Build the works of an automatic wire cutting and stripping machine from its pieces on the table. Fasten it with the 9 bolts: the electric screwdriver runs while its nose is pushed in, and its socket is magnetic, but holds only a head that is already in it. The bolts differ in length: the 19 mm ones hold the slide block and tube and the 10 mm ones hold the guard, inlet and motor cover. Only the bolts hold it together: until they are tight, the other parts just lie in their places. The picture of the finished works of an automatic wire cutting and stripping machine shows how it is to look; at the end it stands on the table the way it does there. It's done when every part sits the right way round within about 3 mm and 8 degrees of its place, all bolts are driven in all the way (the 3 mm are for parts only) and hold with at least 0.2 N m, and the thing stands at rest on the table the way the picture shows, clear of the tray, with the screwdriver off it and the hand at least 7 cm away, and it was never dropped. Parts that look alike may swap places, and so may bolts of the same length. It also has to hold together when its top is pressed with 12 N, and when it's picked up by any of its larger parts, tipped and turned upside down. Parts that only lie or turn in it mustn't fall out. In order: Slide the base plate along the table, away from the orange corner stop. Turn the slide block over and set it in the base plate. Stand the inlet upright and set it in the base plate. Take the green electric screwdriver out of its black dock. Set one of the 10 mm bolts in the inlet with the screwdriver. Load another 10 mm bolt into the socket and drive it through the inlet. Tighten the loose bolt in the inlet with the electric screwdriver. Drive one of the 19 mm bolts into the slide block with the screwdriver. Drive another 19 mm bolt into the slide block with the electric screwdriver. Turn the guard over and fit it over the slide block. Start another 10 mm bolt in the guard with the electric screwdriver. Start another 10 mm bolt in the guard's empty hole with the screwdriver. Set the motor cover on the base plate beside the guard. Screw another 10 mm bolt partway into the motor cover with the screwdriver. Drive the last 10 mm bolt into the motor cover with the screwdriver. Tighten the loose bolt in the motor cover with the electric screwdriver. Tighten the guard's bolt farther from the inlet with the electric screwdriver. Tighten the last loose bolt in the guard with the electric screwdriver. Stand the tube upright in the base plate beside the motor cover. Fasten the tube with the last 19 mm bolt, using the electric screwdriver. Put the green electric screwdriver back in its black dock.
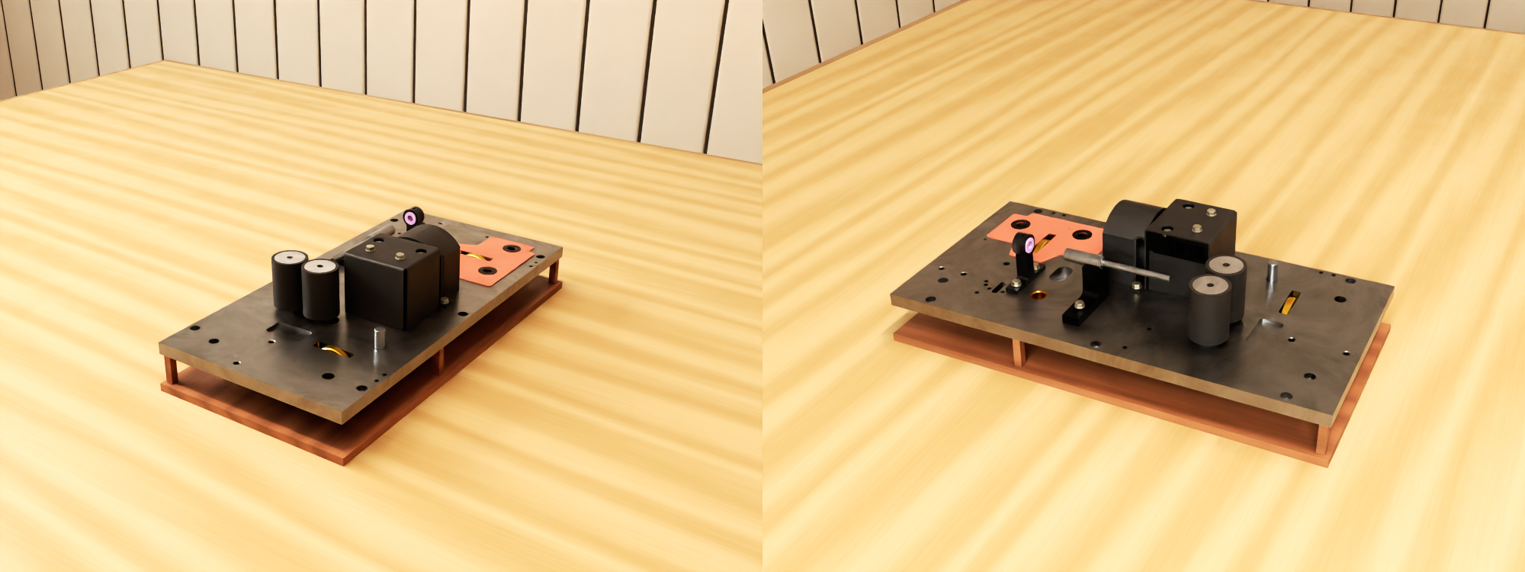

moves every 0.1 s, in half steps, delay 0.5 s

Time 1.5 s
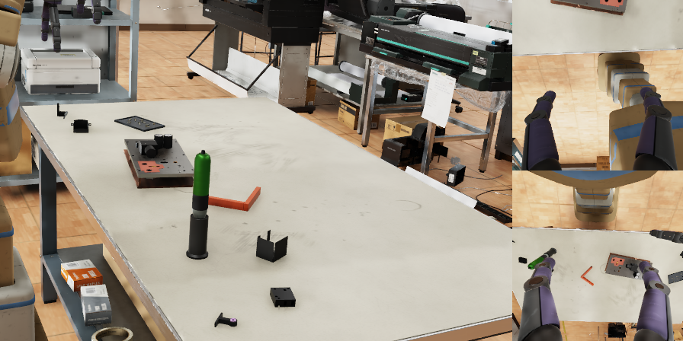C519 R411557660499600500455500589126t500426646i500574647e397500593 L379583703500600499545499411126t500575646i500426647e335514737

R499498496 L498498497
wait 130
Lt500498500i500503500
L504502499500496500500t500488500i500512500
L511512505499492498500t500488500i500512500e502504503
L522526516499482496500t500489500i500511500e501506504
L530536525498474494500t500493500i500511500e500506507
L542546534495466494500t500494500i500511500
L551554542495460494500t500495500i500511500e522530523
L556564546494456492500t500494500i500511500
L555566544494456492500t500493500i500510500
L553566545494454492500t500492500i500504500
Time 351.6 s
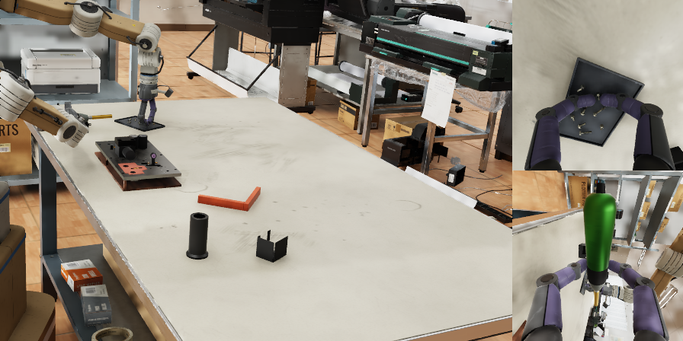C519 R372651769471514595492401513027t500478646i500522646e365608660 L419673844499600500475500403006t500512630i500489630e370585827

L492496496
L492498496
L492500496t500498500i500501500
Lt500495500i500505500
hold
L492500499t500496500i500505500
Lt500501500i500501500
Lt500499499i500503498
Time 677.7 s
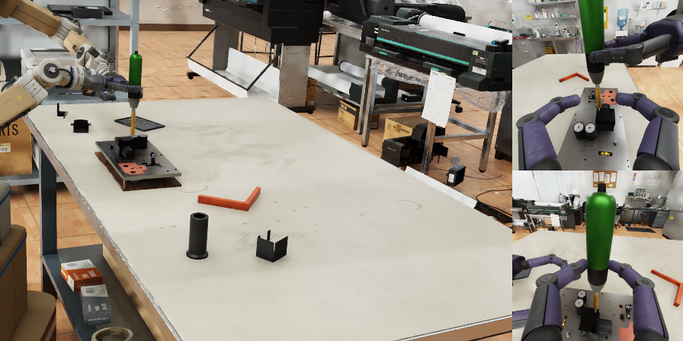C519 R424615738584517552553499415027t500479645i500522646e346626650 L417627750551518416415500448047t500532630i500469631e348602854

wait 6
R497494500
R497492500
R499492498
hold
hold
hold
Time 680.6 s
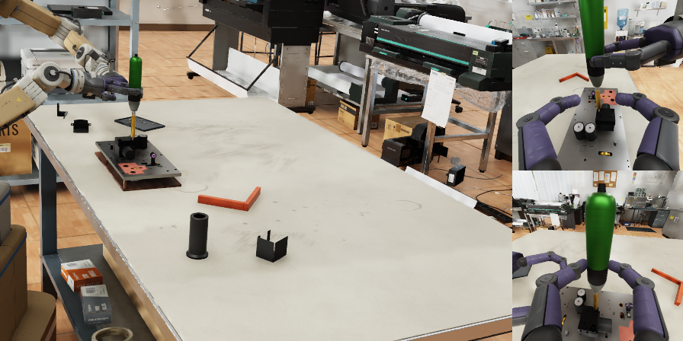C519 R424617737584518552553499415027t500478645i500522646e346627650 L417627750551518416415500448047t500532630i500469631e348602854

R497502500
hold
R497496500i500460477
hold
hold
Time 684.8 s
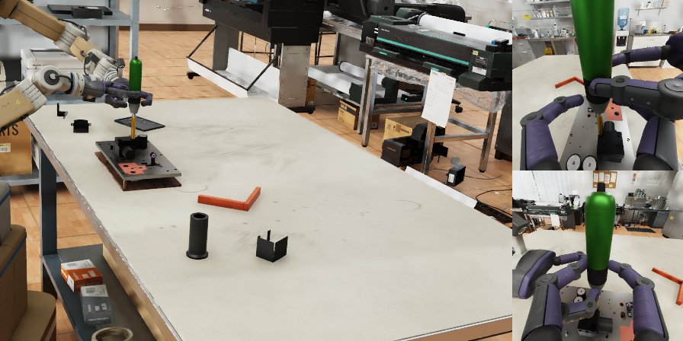C519 R424619737584517552553500415027t500478645i500522646e345628650 L427628737551518416415500448038t500529630i500473630e357605840

Lt500493496i500513494
R497506500 L496498498t500485493i500521487
R497506500 Lt500484492i500524484
R497506500 Lt500483492i500526484
R497508500
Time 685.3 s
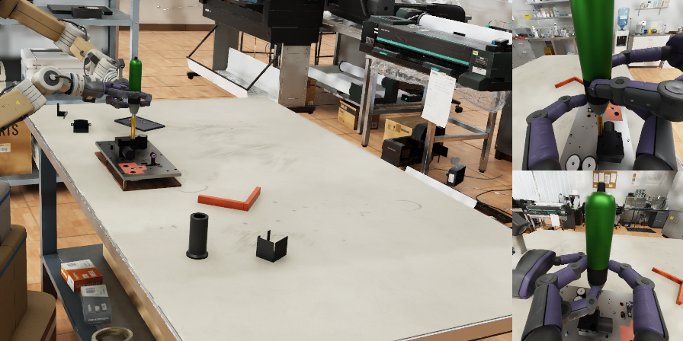C519 R424619737584517552552500415027t500478645i500522646e344628650 L427628737551518416415500448030t500526630i500479631e357605840

L496498498i500526485
hold
hold
R497508500
R499508498 L497498500
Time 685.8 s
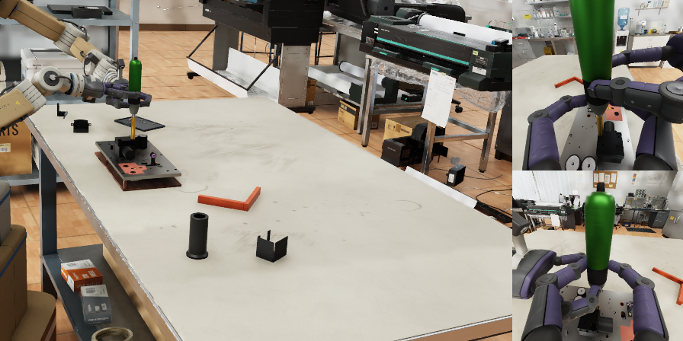C519 R424619738584517552553500415027t500478645i500522646e344628650 L427629737551518416415500448025t500522629i500481629e357605840

hold
L497498500
L497498500
hold
R497506500
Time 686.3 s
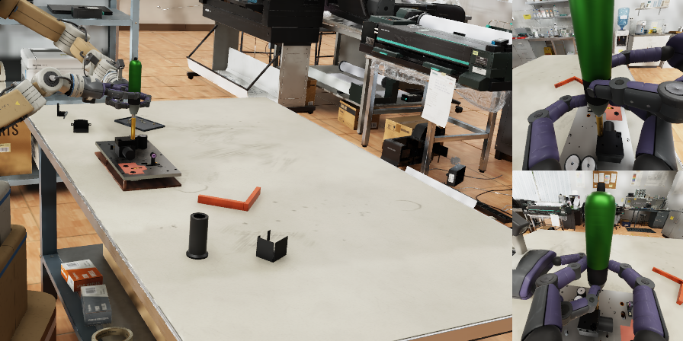C519 R424620737584517552553500415027t500478645i500522646e344628650 L426629737551518416415500448025t500522629i500480630e357605840

R496508501 L497498500
hold
R497506502
R498506501 L497498500
R498508501 L496498501
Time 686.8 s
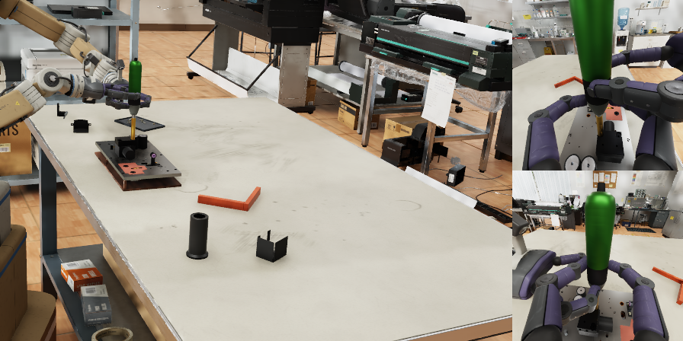C519 R424620737584517552553500415027t500478645i500521646e344628650 L426629736551518416415500448025t500522629i500480630e357605840

hold
R497508500
hold
R499508498
hold
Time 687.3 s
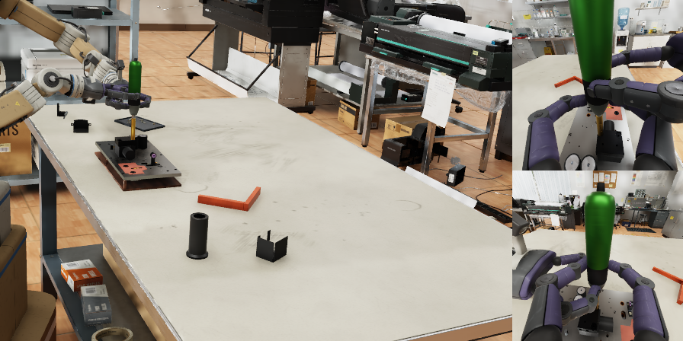C519 R424620738584517552553500415027t500478645i500522646e344628650 L426629737551518416415500448025t500522629i500480630e357605840

R500508500 L496498498
L497498500
L497498500
Li500527484
L497498500
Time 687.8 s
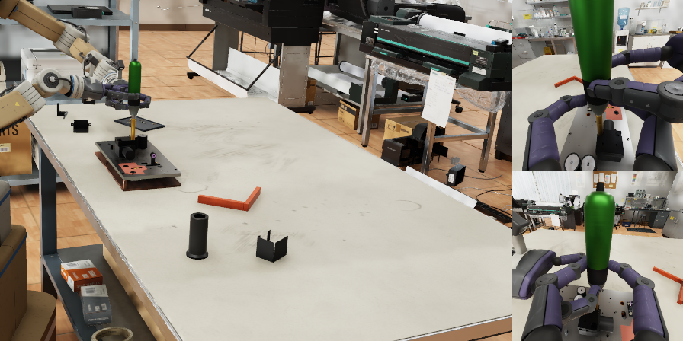C519 R424620738584517552553500415027t500478645i500521646e344628650 L426630737551518416415500448025t500522629i500480630e357606840

hold
hold
hold
hold
hold
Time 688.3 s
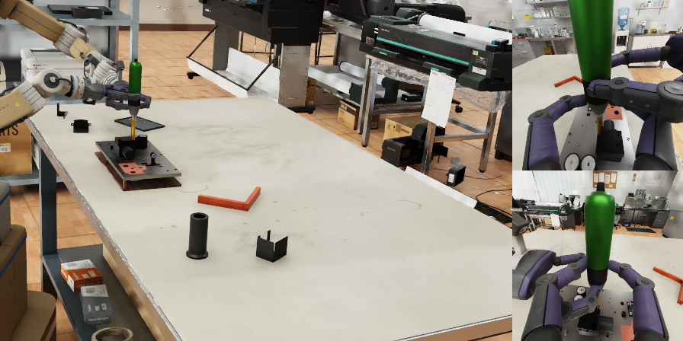C519 R424620738584517552553500415027t500478645i500521646e344628650 L426630737551518416415500448025t500522629i500480630e357606840

hold
hold
hold
Rt500525489i500458476 L496498498i500526484
hold
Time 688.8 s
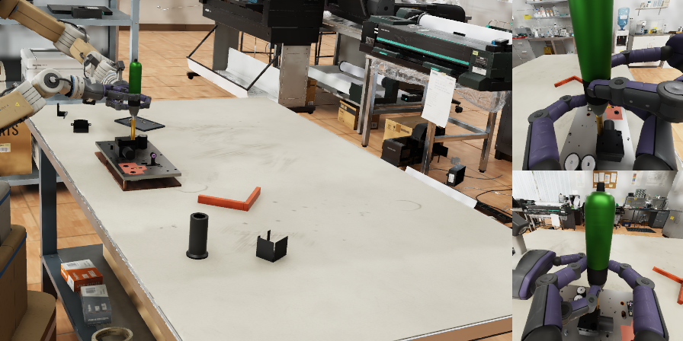C519 R424621738584517552553500415027t500478645i500521646e344628650 L426630737551518416415500448025t500522629i500480630e357606840

hold
hold
hold
Lt500492496i500515493
R497504500 L497496500t500499500i500501500
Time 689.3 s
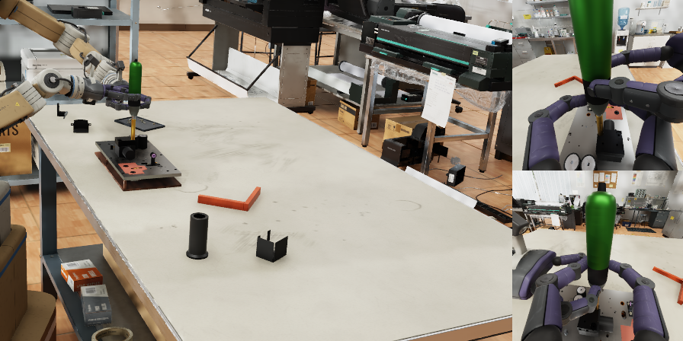C519 R424621738584517552553500415027t500479645i500522646e344628650 L426630737551518416415500448025t500522630i500480630e357606840

R497500500 L497494502t500502500i500498500
R496498498 L495490504t500504500i500497500
R496492498 L493490510t500510499i500490499
R497488500 L485490521t500511501i500488500e494490522
R498482501 L479494535t500506500i500491500
R498474501t500526489 L473494544t500501500i500497500
R497470500 L470496547
R497482500 L470496544
L476498535
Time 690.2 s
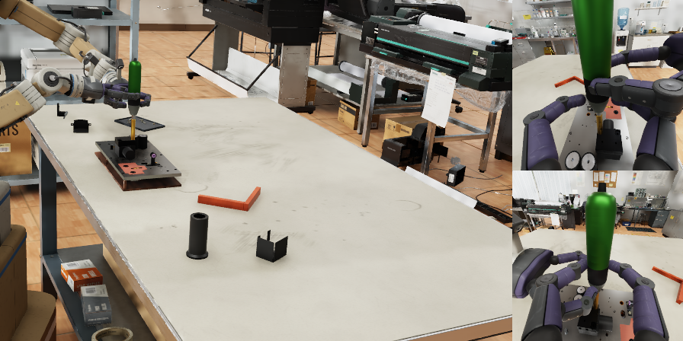C519 R424620737584518552553499415027t500479645i500522646e344628650 L425629738551518416415500448039t500529630i500474630e356605841

Rt500527488i500460477 L483498525
L489498513
L494496505
hold
hold
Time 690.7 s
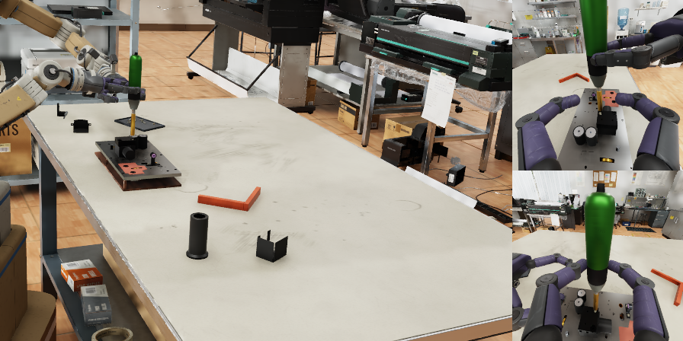C519 R424616737584518552553499415027t500478646i500521646e345627650 L419628749551518416415500448048t500533630i500468631e350603851

hold
hold
hold
hold
hold
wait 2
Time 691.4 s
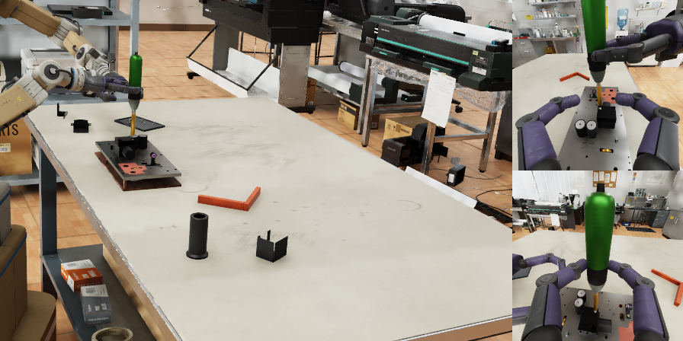C519 R424616737584518552552499415027t500478646i500521646e346627650 L417628752551518416415500448048t500532630i500468631e347603855

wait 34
Ri500460478
hold
hold
hold
hold
hold
hold
hold
hold
hold
hold
hold
hold
hold
hold
hold
hold
hold
hold
hold
hold
hold
hold
hold
Rt500528487
hold
hold
hold
hold
hold
hold
hold
hold
hold
hold
hold
hold
hold
hold
hold
hold
Lt500497500i500504500
R497490500499498498500 L497498502506502495500t500489500i500512500
R494484499 L498496507516504491500i500512500
R493480500494492495500 L499496518530508480500t500488500i500512500
R488480504487484492500 L498494531544512473500t500491500i500505500e513446521
R483480507481474487500 L497492550557518463500i500505500
R477484512474466482500e531454455 L496490565567524459500t500505500i500503499
R470492517472462478500 L496494580569530459500t500500497i500512495
R463496520471458477500 L496498590570536461500t500493494i500520489
R458500523472458476500 L497504594568538465500t500487493i500521488
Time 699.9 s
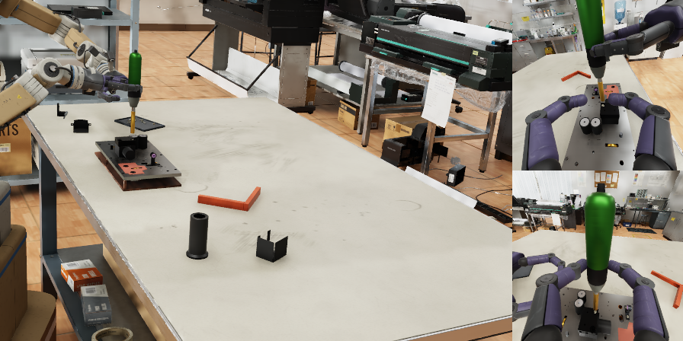C519 R424614738583517553555497416027t500478645i500521646e347626649 L417628754550524417414511451025t500521630i500479631e348600856

R456502525476458473500 L498506596565542467500t500490496i500512494e495436514
R451504528476456470500 L500508602563544471500t500503504i500487508
R447506529479456468500 L501508603560548474500
R445514530482458469500 L500514602556548479500t500504504
R445516533484456467500 L501518603557550480500
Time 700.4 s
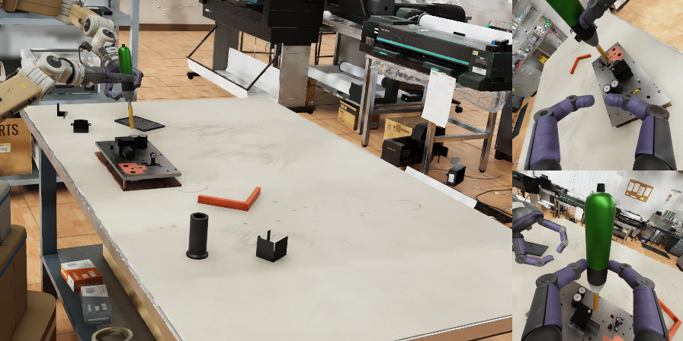C519 R417612742568519571573470438027t500478646i500521646e353617639 L416628772546551428420559491008t500516627i500492626e347582864

R446520535487458465500 L498522603553552484500
R444524536488456464500i500461478 L497524604552556487500
R443528534493456463500 L496528600552558489500e521470482
R446528532494458462500 L497534591550560491500
R450536527497460462500 L499542583548564495500
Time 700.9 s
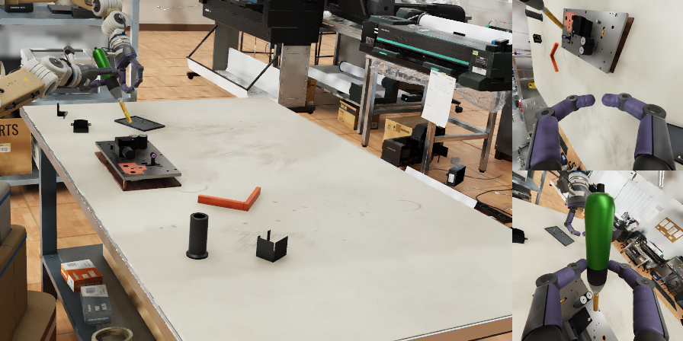C519 R404614750543520588577441476027t500478646i500521646e355611636 L416632799537575445447566554010t500514629i500488630e345569868

R448542528500458463500 L499552583549568499500
R450550527503458463500e522498533 L503560579547570503500
R456554527503460463500 L508562571544572505500
R459562525507460462500i500461479 L505562561540568508500
R460566524510460463500 L500556547536560508500e546532441
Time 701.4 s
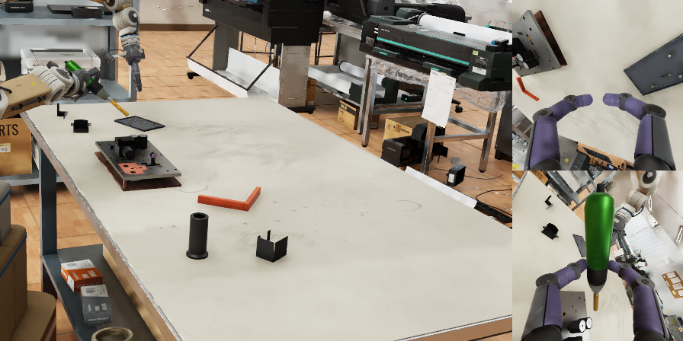C519 R390622759514519597557418508027t500478646i500521646e358610640 L416640825526591467491536593013t500515630i500486631e347562866

R466566518510464466500 L496546532528546507500
R477556512510470470500 L496532518519532506500e526536464
R486538508509478479500 L498514507510516503500
R492528506505484484500 L494506499504506502500
R495516504501492492500 L496500498
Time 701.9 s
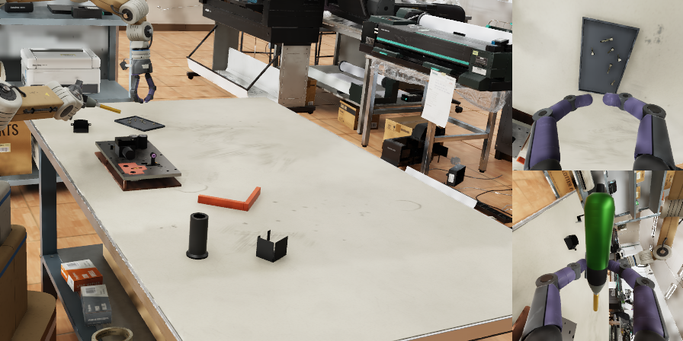C519 R377636767484517597521404520027t500478646i500521646e362611649 L416656846510599492549502587013t500515630i500486631e359563854

hold
hold
hold
hold
hold
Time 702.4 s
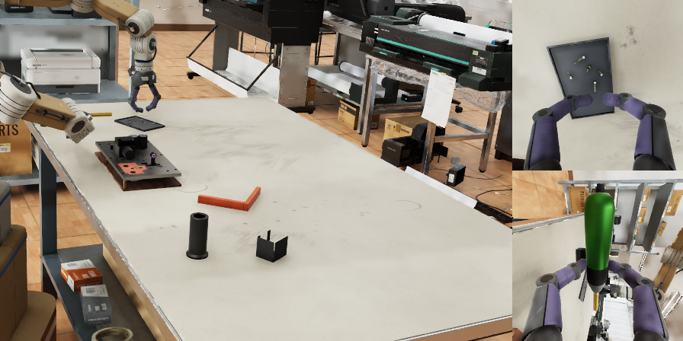C519 R372650770464515592494401513027t500478646i500521646e365610663 L416664851504600504570494571013t500515630i500486631e364569848

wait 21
L496498498t500498499i500502499
L495504496t500495498i500506497
L494514495t500492496i500511494
L492522496502500499500t500491495i500514492
L492526496i500510495
L492526496t500504503i500494505
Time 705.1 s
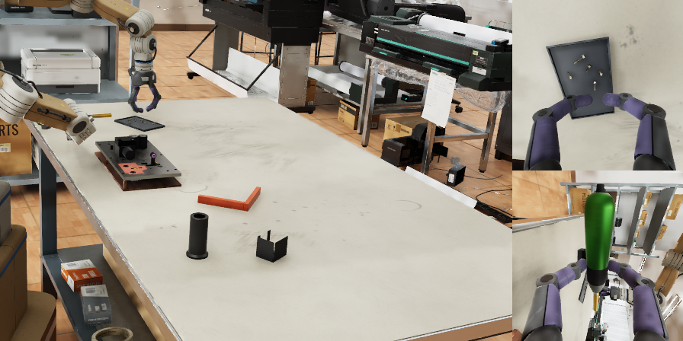C519 R372651770463515592492401513027t500478646i500521646e366610664 L416664851504600504570494571013t500515630i500486631e364569848

L493524498
L496518498
L497512500
L497504500
hold
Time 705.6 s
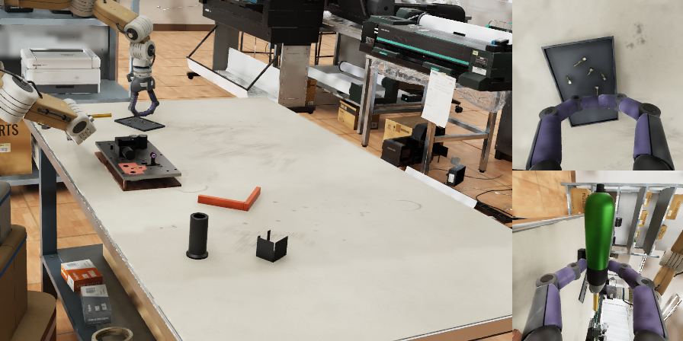C519 R372651771463515592492401513027t500478646i500521646e366610664 L415669851505600505570493571000t500508627i500495626e364572847

L496498498
hold
hold
Li500499501
hold
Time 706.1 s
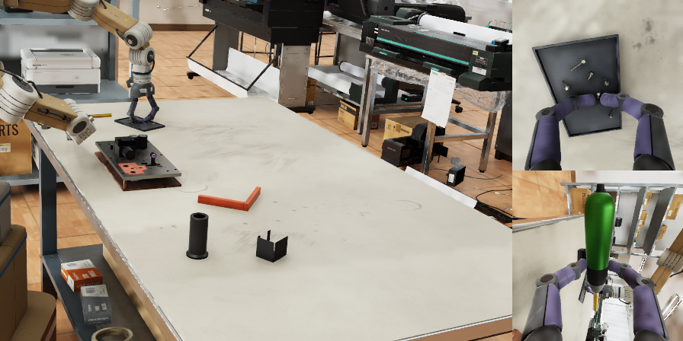C519 R372651770463515592492401513027t500478646i500521646e366610664 L415673851505600505570493571006t500512630i500489630e364575846

hold
L496500498i500498501
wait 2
L496500498t500499500i500500501
Lt500497499i500503499
Lt500496498i500505498
L497500500
Lt500498499i500503499
L496498498t500499500i500501500
hold
Ri500461480 L496500498
hold
